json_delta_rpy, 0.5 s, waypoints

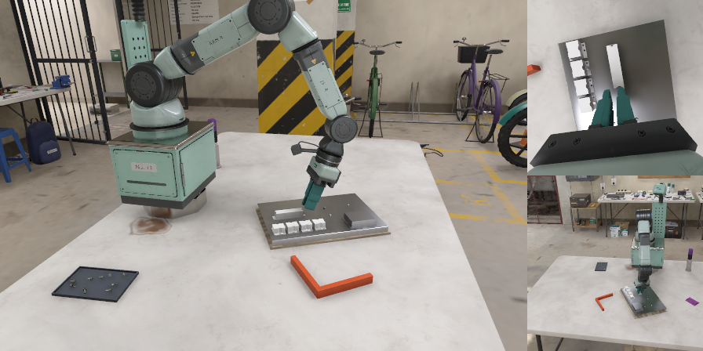R 426 -30 821, -32 -16 -93, -43 90 0, 12. Camera 550 -932 1271, -25 89 -37, 97 26 -2

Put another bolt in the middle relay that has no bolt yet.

{"arm": {"position": {"x": -74.8, "y": -176.1, "z": 24.9}, "rotation": {"roll": 13.1, "pitch": -28.1, "yaw": -15.0}}}
